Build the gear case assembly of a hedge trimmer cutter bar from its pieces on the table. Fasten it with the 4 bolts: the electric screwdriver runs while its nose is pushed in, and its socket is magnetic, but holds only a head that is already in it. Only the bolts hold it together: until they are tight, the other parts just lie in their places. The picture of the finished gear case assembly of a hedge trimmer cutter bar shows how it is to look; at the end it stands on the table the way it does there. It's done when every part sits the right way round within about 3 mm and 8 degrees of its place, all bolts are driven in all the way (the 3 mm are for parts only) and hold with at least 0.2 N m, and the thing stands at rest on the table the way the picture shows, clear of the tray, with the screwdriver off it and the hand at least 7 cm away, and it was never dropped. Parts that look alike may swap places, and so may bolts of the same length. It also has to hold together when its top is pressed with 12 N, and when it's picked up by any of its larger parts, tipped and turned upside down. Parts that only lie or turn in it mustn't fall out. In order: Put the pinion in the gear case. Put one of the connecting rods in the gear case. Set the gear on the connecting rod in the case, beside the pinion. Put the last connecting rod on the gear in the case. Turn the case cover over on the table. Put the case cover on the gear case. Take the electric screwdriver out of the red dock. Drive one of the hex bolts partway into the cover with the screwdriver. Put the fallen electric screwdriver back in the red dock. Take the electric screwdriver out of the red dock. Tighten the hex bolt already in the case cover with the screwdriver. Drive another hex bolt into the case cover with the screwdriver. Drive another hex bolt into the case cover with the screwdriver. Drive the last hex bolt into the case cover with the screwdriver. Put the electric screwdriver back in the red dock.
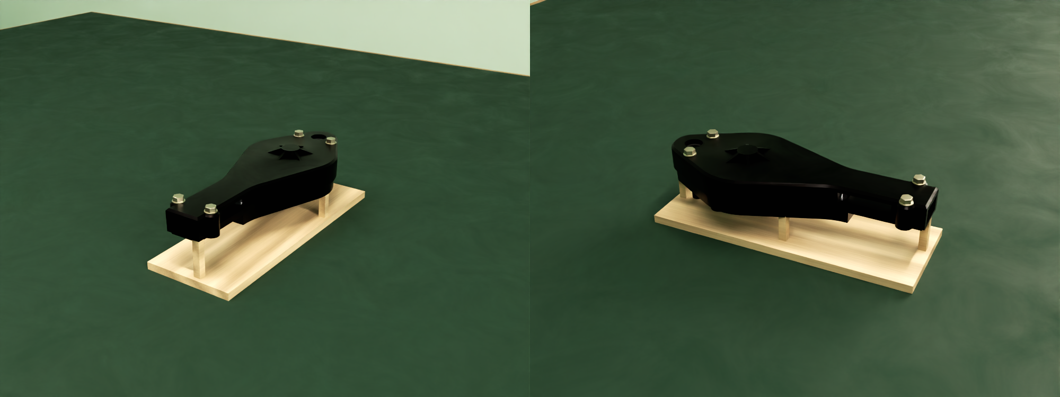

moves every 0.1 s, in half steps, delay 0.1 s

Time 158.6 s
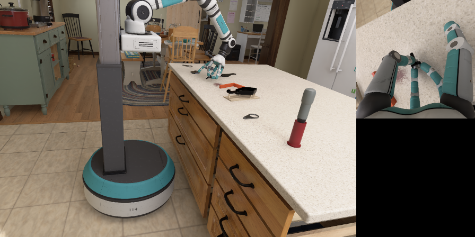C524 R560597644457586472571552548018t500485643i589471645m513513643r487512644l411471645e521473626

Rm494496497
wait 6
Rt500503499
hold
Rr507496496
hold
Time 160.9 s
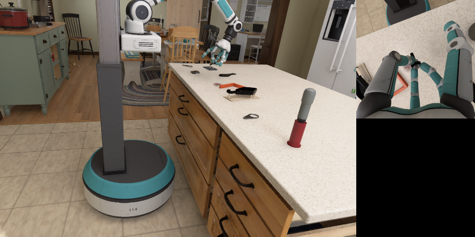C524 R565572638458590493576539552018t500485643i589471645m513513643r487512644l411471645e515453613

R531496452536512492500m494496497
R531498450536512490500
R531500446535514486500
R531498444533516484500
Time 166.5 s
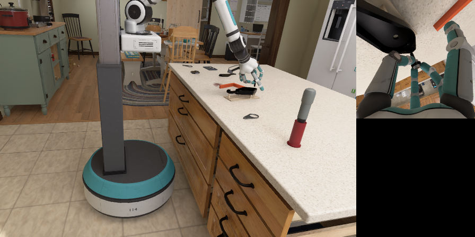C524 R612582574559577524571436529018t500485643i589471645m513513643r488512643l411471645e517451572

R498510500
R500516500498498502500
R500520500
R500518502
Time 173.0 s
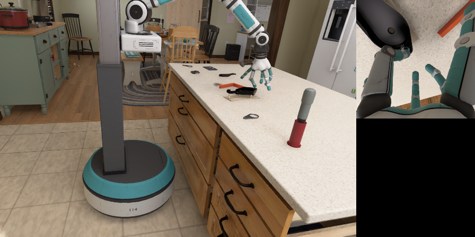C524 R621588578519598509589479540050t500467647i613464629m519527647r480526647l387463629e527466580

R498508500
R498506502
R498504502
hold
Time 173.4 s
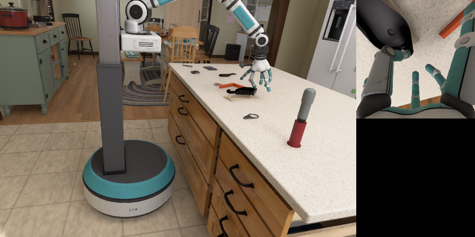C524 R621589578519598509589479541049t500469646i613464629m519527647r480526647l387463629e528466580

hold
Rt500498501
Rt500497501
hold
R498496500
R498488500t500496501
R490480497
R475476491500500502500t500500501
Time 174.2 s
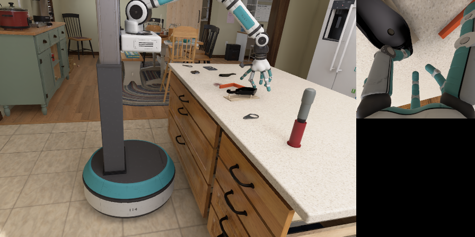C524 R621588578519598509589479541051t500466647i613464629m519527647r480526647l387463629e527465580

R463476486498500504500t500502500
R459480480
R465486482498500502500
R477490489
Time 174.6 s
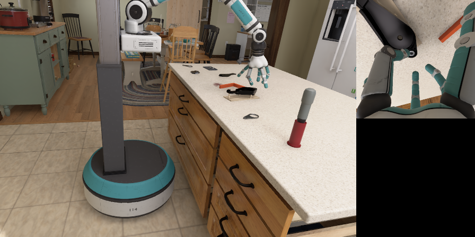C524 R613583575517598508589481541050t500467647i613464629m519527647r480526647l387463629e523458579

R488494497500500502500
hold
hold
hold
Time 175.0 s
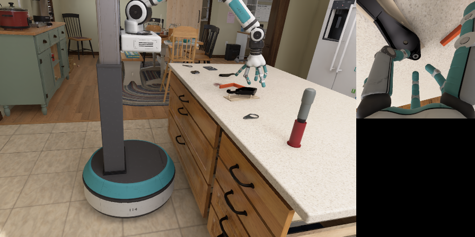C524 R611583574516598508589482541050t500467647i613464629m519527647r480526647l387463629e522457579

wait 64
R498498494
R495498484500500502500
R488500467498500502500t500498500m501502500r499502500
R481504445498498502500t500501500m500499500r501500500
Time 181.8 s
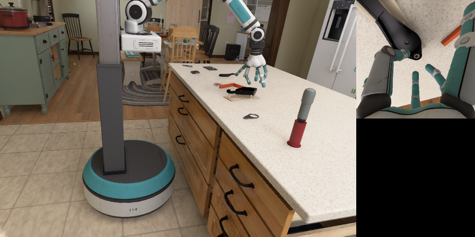C524 R611583572515599507590483541050t500467647i613464629m519527647r480527647l387463629e522457577

R476502425498498504500t500497500m502502500r499502500
R473500413496498506500t500500499m500500499r500500499
R471502407496496504500t500497500m502503500r498503500
R471506403496496504500m501501500r499501500
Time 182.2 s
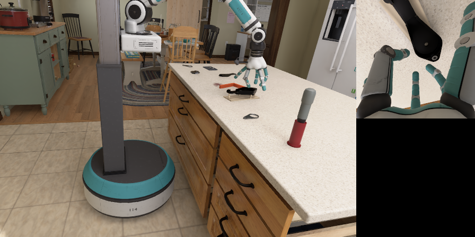C524 R606583555512599506589487543053t500465647i613464629m520528646r480528646l387463629e520457569

R473508405496498506500t500497500m502503500r498503500
R475510409496498506500
R475510411496498506500t500497500m502503500r498503500
R473506411496498506500r499502500
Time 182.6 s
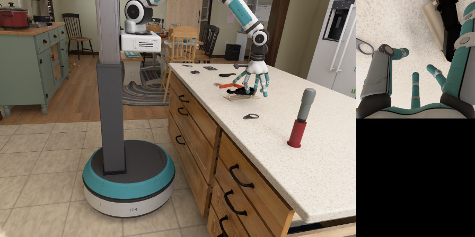C524 R600586534508600504589491545059t500463647i613464629m522530646r478530646l387463629e520461559

R471506409496496506500t500497500m502503500r498503500
R471506405496496504500m501502500r499501500
R471506405496498504500t500497500m502503500r498502500
R469506410496498506500m501501500
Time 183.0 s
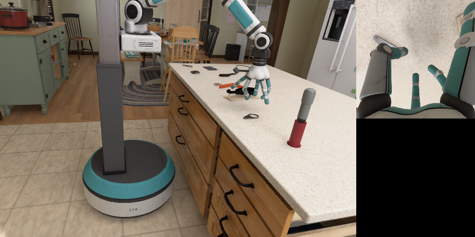C524 R594588514504600502588496547065t500460647i613464629m524533647r477533646l387463629e518466550

R474510423496498506500t500497500m502502500r498503500
R479516443t500494500m503505500r496505500
R486522467498498502500m504505500r496505500
R495520488m503504500
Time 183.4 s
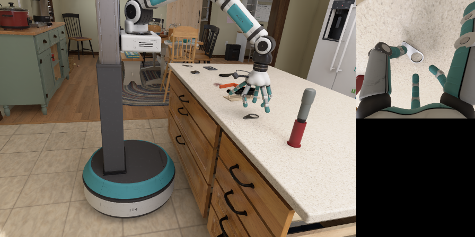C524 R589591498500600501587499549074t500455647i613464629m526536647r474536647l387463629e517472543

R498514500498500500500
hold
hold
hold
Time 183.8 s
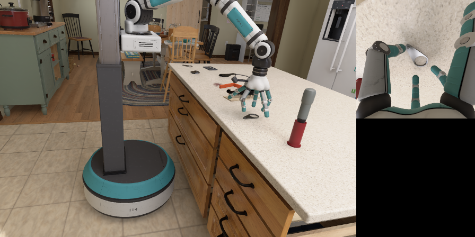C524 R589594498500600500587500549080t500452647i613464629m528539647r472539647l387463629e518473543

hold
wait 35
R498506502500496500500
R498518502500492498500
R498530502500492498500
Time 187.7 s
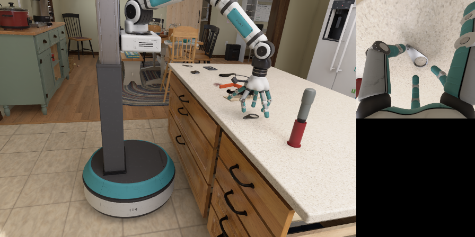C524 R589596498500600500586500552080t500452647i613464629m528539647r472539647l387463629e518474543

R498534500
R498528500500498500500
R498518500
R498508500
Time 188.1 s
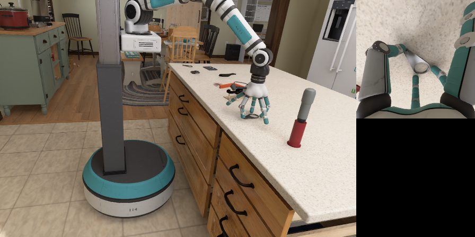C524 R589602498500600500585500553080t500452647i613464629m528539647r472539647l387463629e520479542

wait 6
Rt500499500
hold
Rt500502500m499499500r501499500
Rt500504500m498498500r502498500
R498498502t500509498i496501504m495494499r505494499l504501504
Rt500513497i494502505m493491498r507491498l506502505
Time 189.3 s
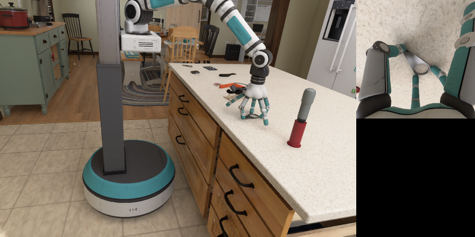C524 R588603498500600500585500553076t500455647i612464629m527538646r473537646l388464629e520479542

Rt500506498i494502505m497495499r503496499l506502505
Rt500505499i494502505m497497499l506502505
Rt500504500i494502504m497497500r502498500l506502504
Rl504501503
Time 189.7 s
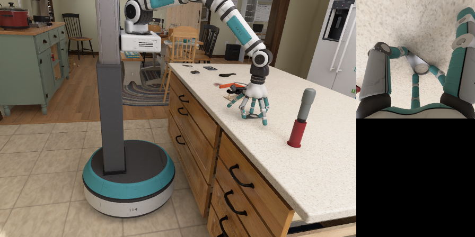C524 R589602498500600500585500553067t500459646i605466636m525534646r475533646l395466636e520479542

R500500502i497501502
Rt500505499
R500500502m496497499r503498499
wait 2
R498500500
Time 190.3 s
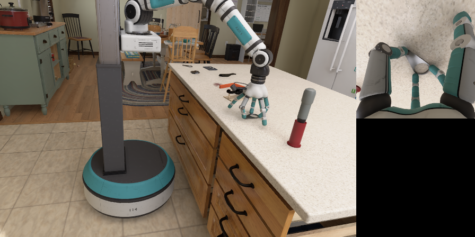C524 R589602497500600500585500553067t500459646i602467637m526534646r476533646l397467637e520479542

R498498500
Ri501500500r502498500
R500498502
hold
Rr503498499
R498498502i501499499
hold
Rm496496499
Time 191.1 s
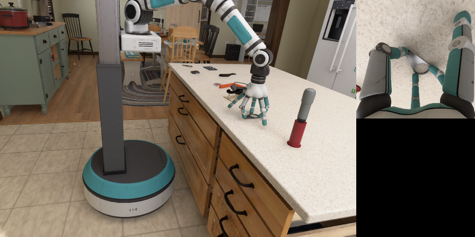C524 R589602498500600500585500553066t500460646i604466636m525534646r475533646l397466637e520478542

hold
Rr504498499
Rr503497499
R498498500t500505499i499500500
R498496500i499501501m496495499l501500501
Rt500506499i498501501r504496499l502501501
Ri496501502l503501502
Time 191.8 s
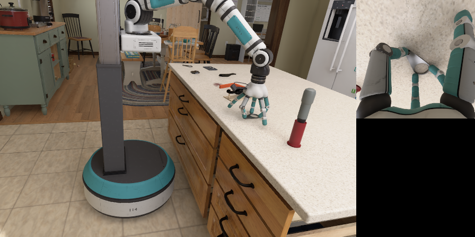C524 R589602497500600500585500553064t500462645i604466637m525533646r475532646l397466638e520478542

Rt500504499i497501502m495495498r505496498l503501502
Rt500503499i496501503m495494498r505495498l503501502
Rt500504499i496501503m494494498l503501502
Rt500505498i495502503m494493497r506494497l504501502
Rt500506498m493492497r506493497l504501502
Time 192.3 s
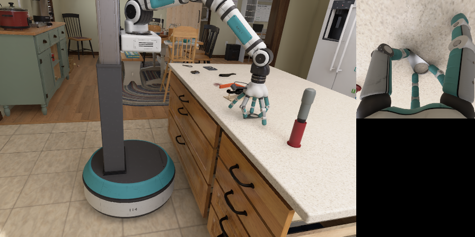C524 R589602498500600500585500553062t500465645i598468640m525533647r475532646l402468640e520478542

Rt500507498i496501502r507493497l505502503
Rt500508497i496501502m492491496r507492497l504502503
Ri495502502l504502502
R496496500i496502502m492491497l504501502
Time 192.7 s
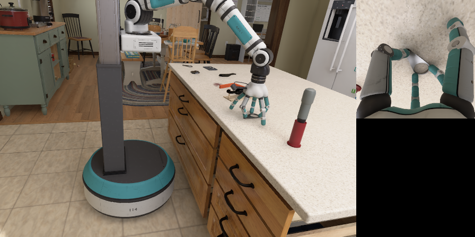C524 R589602497500600500585500553062t500465645i593470643m525533646r475532646l407470644e520478542

R496492500i497501502
R498484500r508492497
R500474502
R498458502l501500500
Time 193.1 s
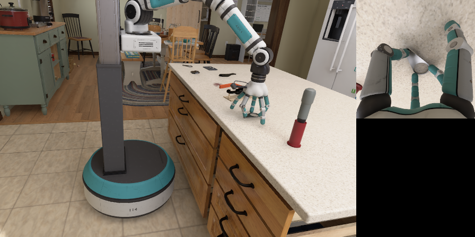C524 R589599497500600500585500553062t500464645i590471645m525532647r475531646l410471645e519476542

R498444502
R501432514i499500500
R502426536500502500500
R506442564500504500500
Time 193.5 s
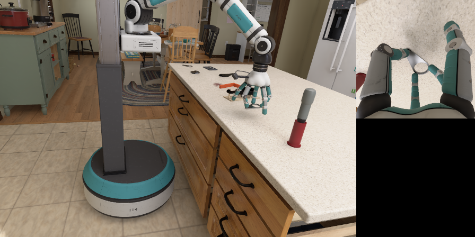C524 R589586501501600500585500553062t500464645i589471645m525532647r475531646l411471645e516466546

R509472588500506502500
R511494600500506502500
R512498604500506502500
R510496604500506502500
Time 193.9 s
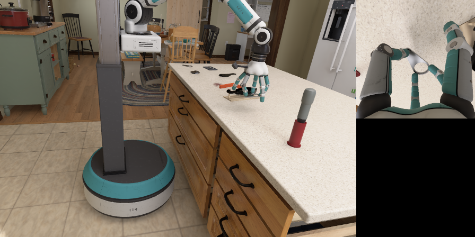C524 R592582521499600499587501549062t500464645i589471645m525532647r475531646l411471645e517459556

R510494604500504500500
R507494600500504500500
R507494596500506500500
R507498598500506502500
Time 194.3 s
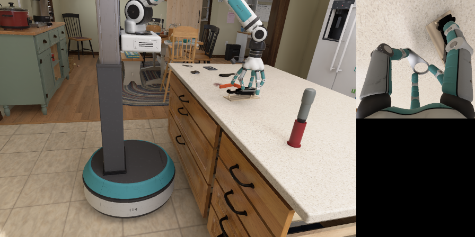C524 R594582543499600499589501545062t500464645i589471645m525532647r475531646l411471645e518455567

R506500604500506502500
R507502596500506500500
R509504582500504500500
R505510552
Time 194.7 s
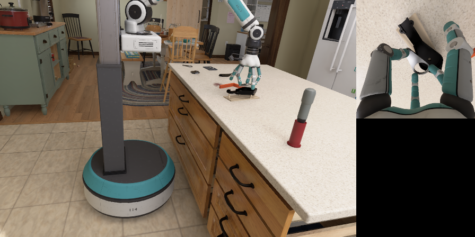C524 R596583564498600498591503542062t500464645i589471645m525532647r475531646l411471645e520454577

R501516520
R498514502502502500500
hold
hold
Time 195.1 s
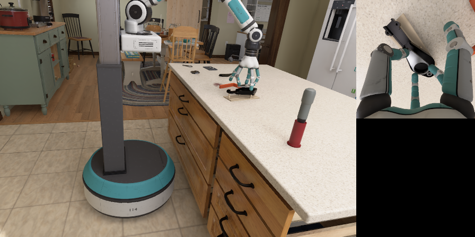C524 R596586567498600499591503541062t500464645i589471645m525532647r475531646l411471645e521456578

hold
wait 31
R498502498500498500500
R496512498500496502500
R496516498500494504500
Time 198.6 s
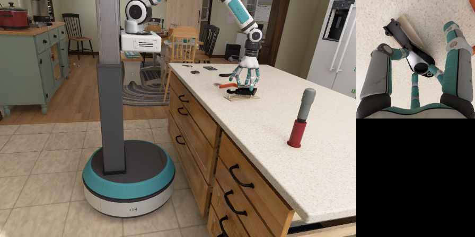C524 R596586566498600499591503542062t500464645i589471645m525532647r475531646l411471645e522457577

R498516498
R500510498
R498504500
R498498500
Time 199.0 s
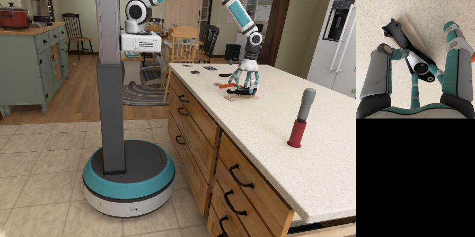C524 R596590566496600499590504544062t500464645i589471645m525532647r475531646l411471645e523459577

hold
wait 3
R500500500
R500504500
R500506500
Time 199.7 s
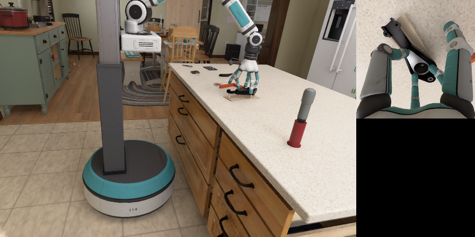C524 R596590566496600499590504544062t500464645i589471645m525532647r475531646l411471645e524459577

R500506500
R498504500
R498504500
hold
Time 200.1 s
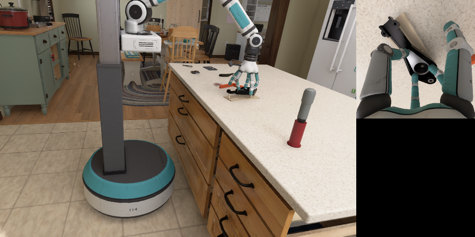C524 R596592566496600499590504544062t500464645i589471645m525532647r475531646l411471645e524460577

hold
R498498500
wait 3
Rt500504499i506498497m495495498r505496498l494498497
Rt500497500i516495491m499500499r501501499l484495491
Rt500492501i515495491m501504500r499505500l481494488
Rt500491502i515495489r498506501l484495489
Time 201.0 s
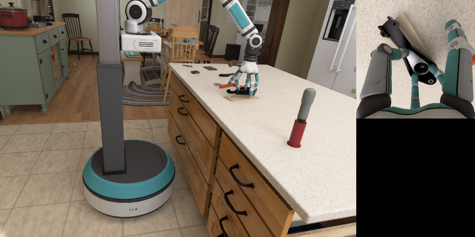C524 R596592566496600499590504544062t500463645i598468641m525532646r475531646l402468640e524461577

Ri511497491m502505500r498506501l489497491
Rt500497501i509497492r499503501
Rm501501500r500501500
Rt500502499i503499498m499499500r501499500
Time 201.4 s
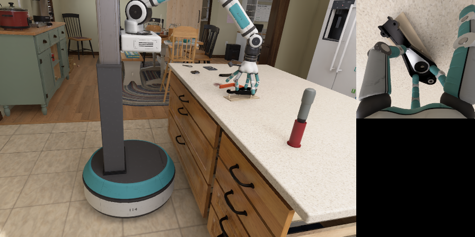C524 R596592566496600499590504544074t500455647i611464630m527537646r474537647l388464630e524461577

R498496500t500504499i501500500m499498500r501497499
Rt500510497i497501503m496494498r505493498l503501503
R498496498t500515496i494502505m492490497r508489497l505502505
R498494498t500498501i500500499m500500501r500501501l499500499
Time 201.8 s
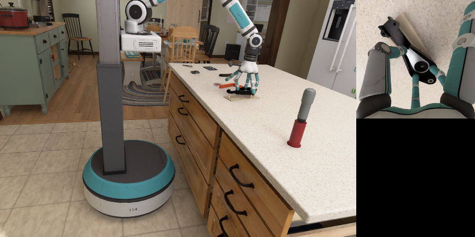C524 R596592566496600499590504544064t500461645i611464631m525534645r476533645l389464630e524460577

R498488498i503499498l498499498
R500484500t500491503i506498494m503504502r496505502
R504480502t500494501i506498495m503504501r496505501
R508478504500500498500t500498500i503499497m501501500r499501500
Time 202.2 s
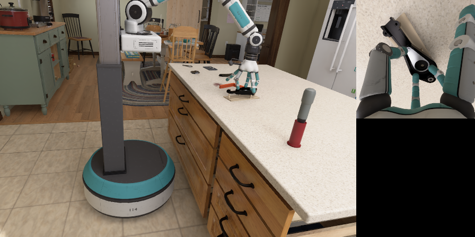C524 R597589566496600499590504544068t500458647i610464631m524534647r476534647l388464630e523459577

R512478507500502496500t500496500m503504500r497504500
R515482511502502494500t500499500m501501500r499501500
R515484511502502496500t500496500m503503500r497503500
R512488507502502496500t500494500m504505500r496505500
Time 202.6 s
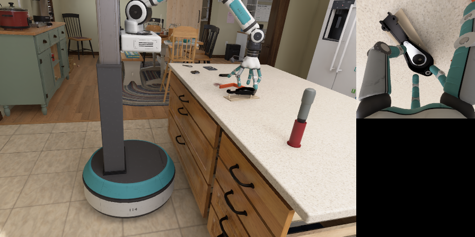C524 R600585568499600499590501543075t500455647i613463629m527537647r474537647l388463629e522458578

R508492504t500493500
Rm503504500r497504500
Rt500498500
hold
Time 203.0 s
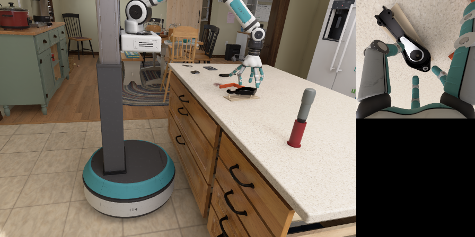C524 R601584569500600500591500542087t500448647i613463629m530541647r470542647l388463629e522457578

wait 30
Rt500499500m500501500r499501500
R506502504
R514508507m501501500
R531518516t500497500m502503500r499502500
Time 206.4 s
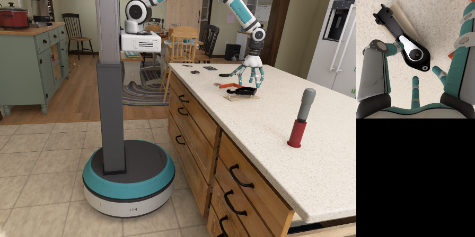C524 R603585570500600500591500542089t500447647i613463629m531542647r469542647l388463629e524459579

R543524522500502500500t500499500m501501500r500501500
R539526520t500497500m502503500r498503500
R529522514
R514522507
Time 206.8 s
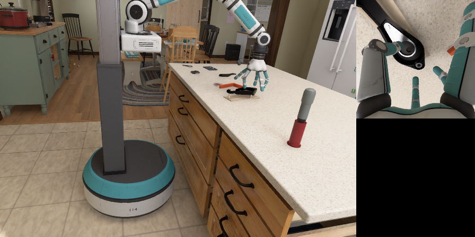C524 R612591574500600500591500541094t500445647i613463629m532545647r468545647l388463629e529469581

R504524502
R496516498
R490506497
R490498497
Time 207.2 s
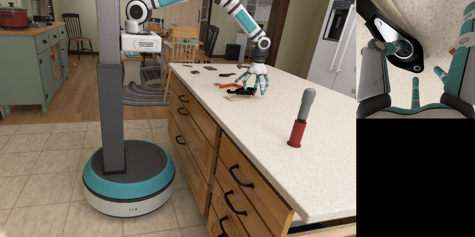C524 R612595574500600500591500541096t500444647i613463629m533545647r467545647l388463629e530471581

R494494498
R498488500
R498478502
R488470497
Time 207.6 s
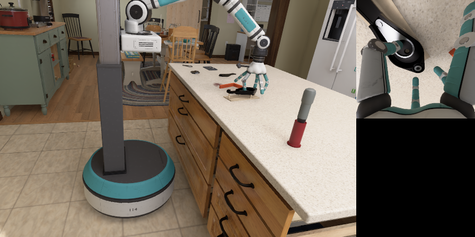C524 R611592574500600500591500541096t500444647i613463629m533545647r467545647l388463629e529469581

R473466489
R469474486
R475484487
R486492493
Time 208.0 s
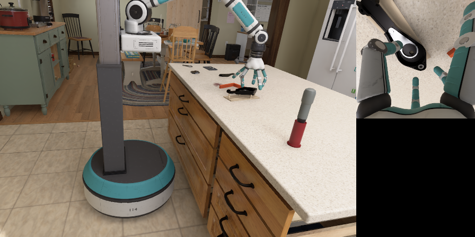C524 R606587572500600500591500541096t500444647i613463629m533545647r467545647l388463629e525462580

hold
R498498498
hold
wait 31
R506502502
